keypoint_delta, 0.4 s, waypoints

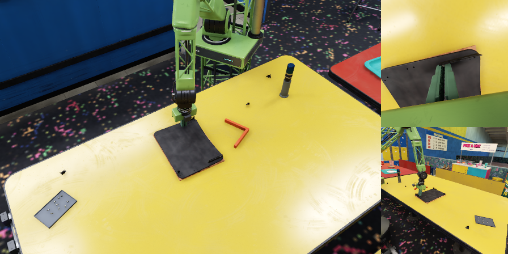R -70 1198 1116, -7 99 14, 90 0 45, 5. Base. Camera 1971, -2 73 68, 100 3 0

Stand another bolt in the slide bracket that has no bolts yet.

R499500500506500502497500498 B500500500
